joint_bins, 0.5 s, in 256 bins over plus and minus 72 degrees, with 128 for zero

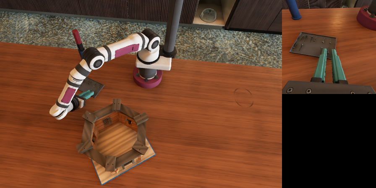R joints 43 70 66 -61 117 -58, 179 -294 44, -79 23 -57, 28 96 0, 12. Camera 707 46 936, -53 -6 -85, -12 99 0

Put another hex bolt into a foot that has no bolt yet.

130 129 134 133 119 135 38
